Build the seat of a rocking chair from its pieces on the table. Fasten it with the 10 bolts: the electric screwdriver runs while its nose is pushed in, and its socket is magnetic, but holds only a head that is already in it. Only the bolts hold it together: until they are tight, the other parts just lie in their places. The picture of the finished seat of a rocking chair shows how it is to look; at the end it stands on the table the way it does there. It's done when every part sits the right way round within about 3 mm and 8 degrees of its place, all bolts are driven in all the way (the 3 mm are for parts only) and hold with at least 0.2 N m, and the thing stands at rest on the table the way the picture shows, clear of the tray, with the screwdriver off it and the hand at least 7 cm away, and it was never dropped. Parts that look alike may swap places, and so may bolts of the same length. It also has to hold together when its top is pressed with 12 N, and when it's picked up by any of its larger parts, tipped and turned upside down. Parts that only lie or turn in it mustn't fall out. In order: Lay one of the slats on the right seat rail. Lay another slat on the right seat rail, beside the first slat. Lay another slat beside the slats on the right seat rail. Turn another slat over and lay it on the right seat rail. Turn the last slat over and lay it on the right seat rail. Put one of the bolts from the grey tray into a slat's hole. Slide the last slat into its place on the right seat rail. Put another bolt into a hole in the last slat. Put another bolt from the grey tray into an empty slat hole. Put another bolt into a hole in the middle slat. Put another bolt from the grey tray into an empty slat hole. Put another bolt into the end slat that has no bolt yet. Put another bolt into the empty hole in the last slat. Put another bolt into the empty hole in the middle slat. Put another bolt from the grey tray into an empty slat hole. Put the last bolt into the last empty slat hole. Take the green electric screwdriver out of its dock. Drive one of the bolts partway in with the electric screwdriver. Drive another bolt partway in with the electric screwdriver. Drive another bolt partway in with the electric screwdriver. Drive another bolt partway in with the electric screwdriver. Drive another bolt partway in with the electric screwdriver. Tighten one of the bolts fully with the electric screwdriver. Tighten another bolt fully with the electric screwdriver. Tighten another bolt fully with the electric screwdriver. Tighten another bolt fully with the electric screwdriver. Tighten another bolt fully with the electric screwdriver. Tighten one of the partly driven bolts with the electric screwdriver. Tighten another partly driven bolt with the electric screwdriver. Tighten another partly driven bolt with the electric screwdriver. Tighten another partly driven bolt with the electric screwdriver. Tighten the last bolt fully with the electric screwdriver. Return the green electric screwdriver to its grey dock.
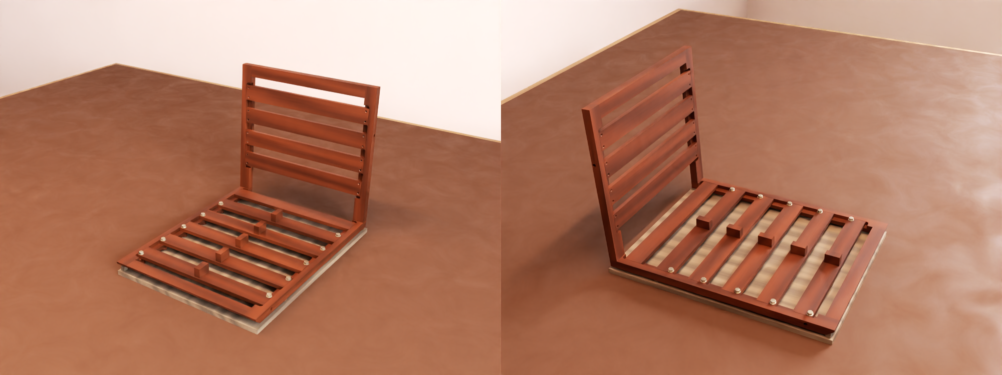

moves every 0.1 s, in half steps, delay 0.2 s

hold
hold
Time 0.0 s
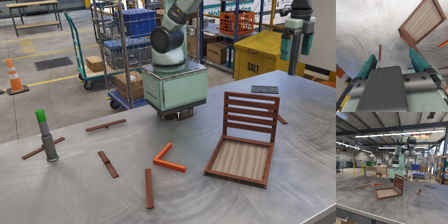C527 R607577500500600500412500453094e541499543

hold
hold
hold
hold
hold
hold
hold
hold
hold
hold
hold
hold
hold
hold
hold
hold
hold
hold
R500500500
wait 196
R501502503500498500460
R505512510501494503460
R510524520503488505460
R515542532503480509460
R519556544503472511460
R519570557506466514470
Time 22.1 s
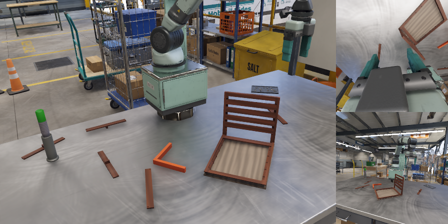C527 R608580502498600501414499449074e542500543

R518574562506462514500
R518578567508460515500
R518580567507460517500
R514582568507462517500
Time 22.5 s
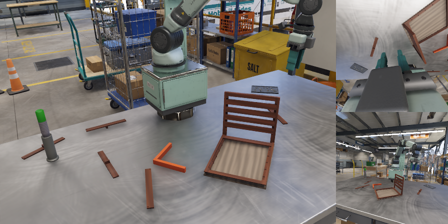C527 R612594513487599503429493430030e550506543

R511584569508460515500
R511582569510460516500
R509578568510462516500
R508578566507462517500
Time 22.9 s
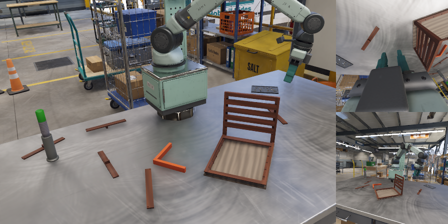C527 R615612528474597502455490411030e561516545

R506576565507462517500
R501580568510464516500
R499578561510466516500
R497574554508470515500
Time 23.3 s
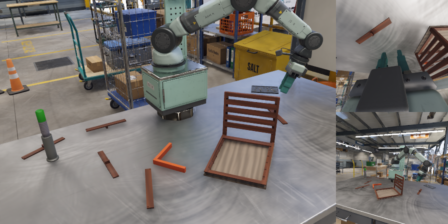C527 R617629543461592499484492402030e572530551

R498568546507476511500
R499560529506482508500
R500550519503488505500
R501532509
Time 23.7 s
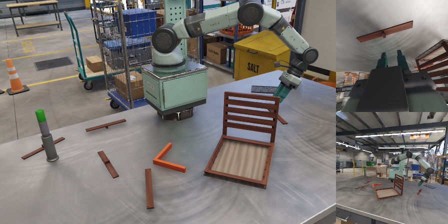C527 R617645555452588495507498400030e580544557

R501520504502498501500
R502510501
R500504500500500500500
hold
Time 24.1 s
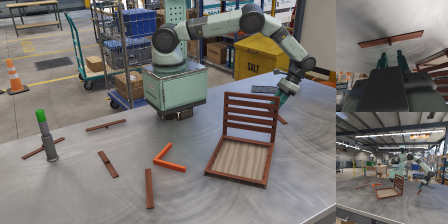C527 R617654558450586493513500401030e582552559

hold
hold
hold
hold
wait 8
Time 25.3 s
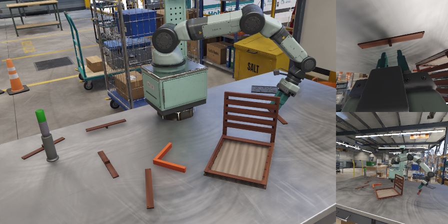C527 R617654558450586493513500401030e582552559

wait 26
R500500500500500500496
R502504501
R503508499
R503512499500500500496
R502516501
R502516501
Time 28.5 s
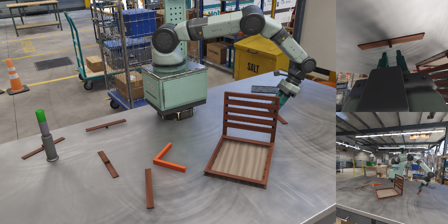C527 R617655558450586493513500401022e583553559

R502514501500500500496
R502514501
R500514500
R498514499
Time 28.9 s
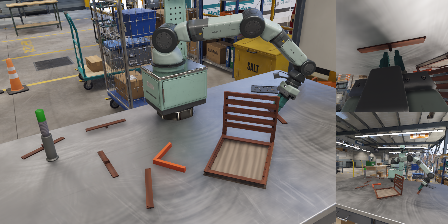C527 R618659558450586494513500401018e583556559

R500512500
R502510501
hold
R499502502
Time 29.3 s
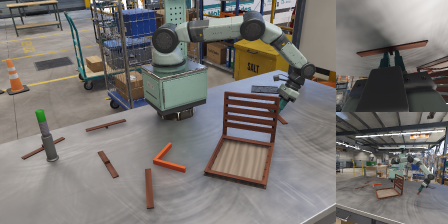C527 R618661558450586494513500401018e583559559

R499502502500500500496
hold
hold
R500500500500500500496
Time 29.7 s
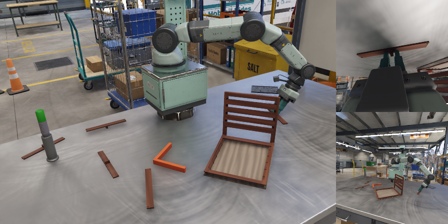C527 R618662558450586494513500401018e584560559

hold
R500500500500500500497
hold
hold
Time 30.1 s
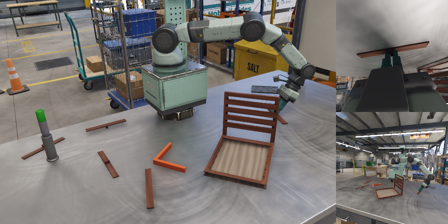C527 R618662558450586493513500401008e584560559

hold
R500496500500500500497
R500488500
R500482500
R501478498
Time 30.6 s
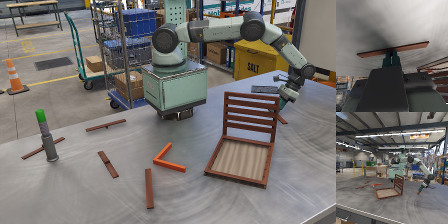C527 R618661558450586493513500401007e584559559

R501478498
R500478500
R499480502
R500484500
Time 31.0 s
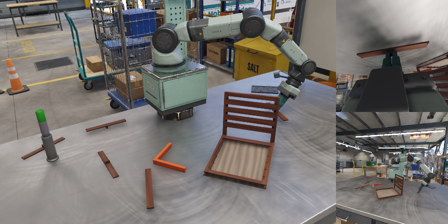C527 R618657558450586493513500401007e583556559

R500492500
hold
R500500500
hold
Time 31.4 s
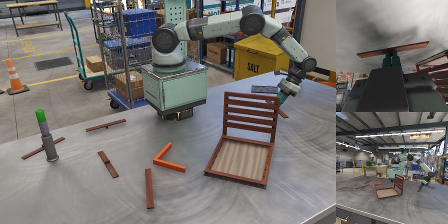C527 R618654558450586494513500401007e583553559

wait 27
R499494497500502500500
R495482490500506500500
R490466480501510498500
R484452472499514497500
R481436462499520497500
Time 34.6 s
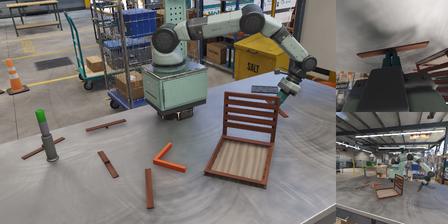C527 R617652557450586494511500401007e582551558

R479426455499524497500
R476418452499526497500
R472414451500526500500
R469416452500528500500
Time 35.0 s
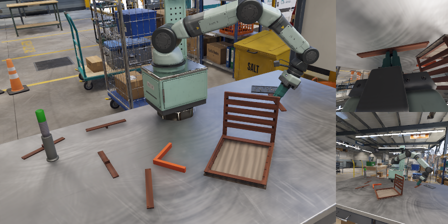C527 R613639549452588501497499400007e576538552

R467418453499530497500
R467420453498528499500
R464420448498530499500
R465424447500530500500
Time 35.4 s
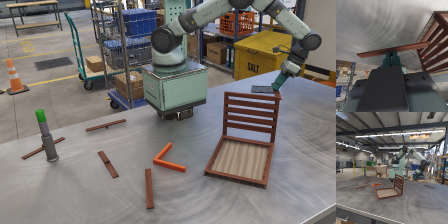C527 R607621539455588510476499403007e566524545

R462428448500532500500
R461430445498534499500
R462434443499536497500
R458440436500540500500
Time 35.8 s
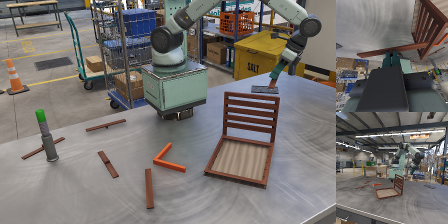C527 R599604527459589520454498411007e555513540

R453450432500542500500
R451468430500544500500
R453486430500546500500
R456506429500546500500
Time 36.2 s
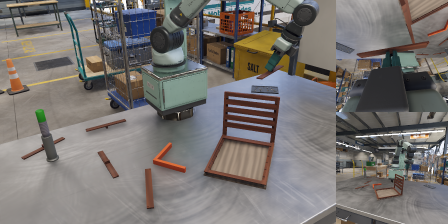C527 R589591513467589530430498429007e545506535

R459524426500544500500
R461542426501542503500
R461554431501540503500
R462560435500538500500
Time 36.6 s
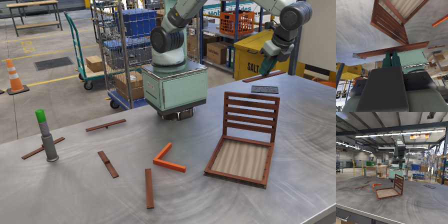C527 R580591498479589540410498457007e538507527

R465564438500534500500
R467568439502532501500
R465572438502532501500
R464570442502530501500
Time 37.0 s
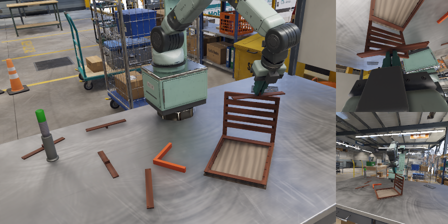C527 R572604483491589545401497485007e536515517

R461576445502530501500
R460578447500528500500
R462578450500526500500
R463578452502526501500
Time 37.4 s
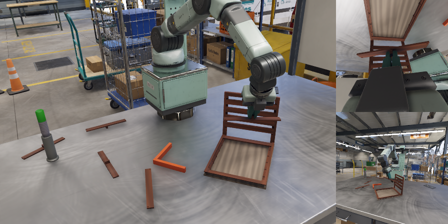C527 R564620470501588548400497509007e532527505

R460578454502526501500
R465572457502522501500
R468568462502518501500
R476558471500514500500
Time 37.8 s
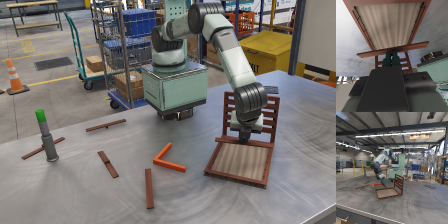C527 R555637460510587548404496528007e527541496

R478550478500512500500
R486538485
R494526492500504500500
R499514497
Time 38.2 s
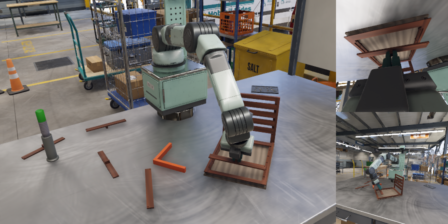C527 R549651453515587548408495539007e523555491

R500506500
hold
hold
hold
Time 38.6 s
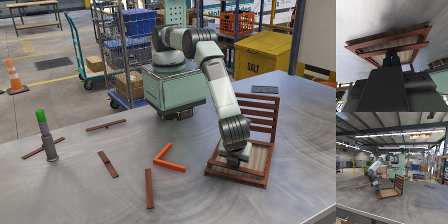C527 R548654452516586547409495541007e522558490

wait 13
R503504499
R506508496
R503508497
R501506498
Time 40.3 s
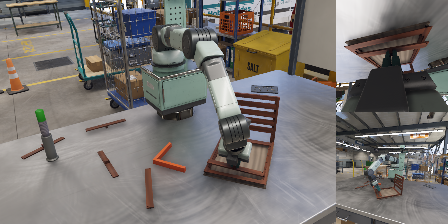C527 R549655452516587547409495540007e522559490

R500506500
R502504501
hold
R503502499
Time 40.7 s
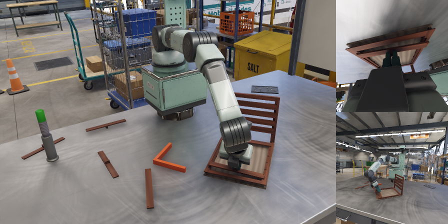C527 R549656451516587547409495540007e522561490

R503502499499500497500
hold
R503500499499500497500
R501502498499500497500
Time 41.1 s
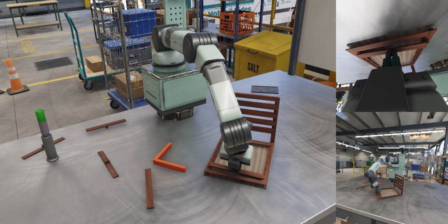C527 R550657451517587547409496540007e522561490

R500504500497500497500
R499504502497500497500
R499504502499500497500
R498502499501500498500
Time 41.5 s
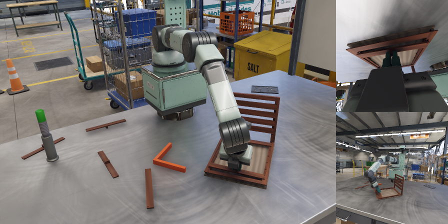C527 R550657451518587546409498540007e522560490

R498502499501500498500
hold
R499504502
hold
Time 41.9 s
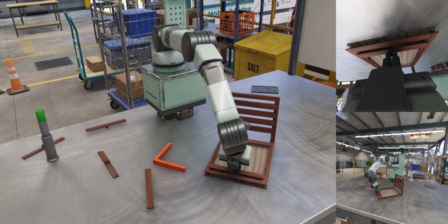C527 R550658451520587546409500540007e521560489

hold
R498502499
R498504499
hold
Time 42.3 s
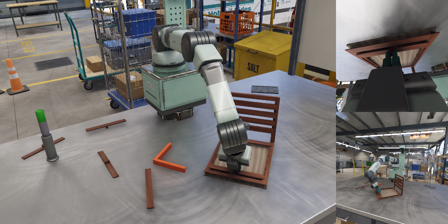C527 R550658451520587546408500540007e521560489

R500500500
hold
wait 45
R498500499500500500511
hold
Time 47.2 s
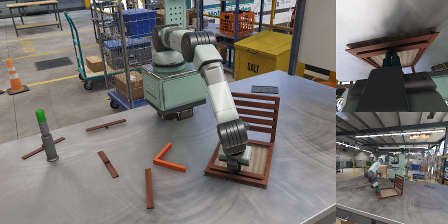C527 R550658451520587546409500540007e521561489

hold
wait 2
R499492502
R499478502
R489464501502502501500
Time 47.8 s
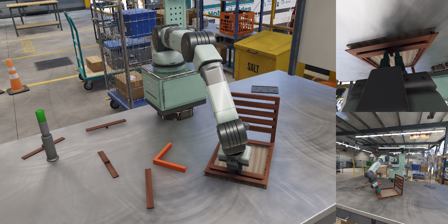C527 R549658451520587546409500540018e521561489

R474454502504502501500
R447456508508504502500
R419466516513508504512
R401478520517510506500
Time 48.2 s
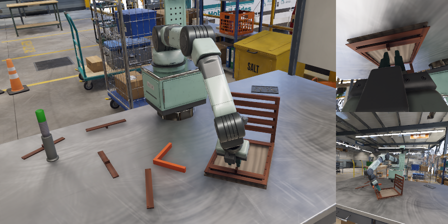C527 R547651452520586547409499541018e519554490

R403486521518510504500
R403492525516512503500
R402496531516512503500
R400498535515512501500
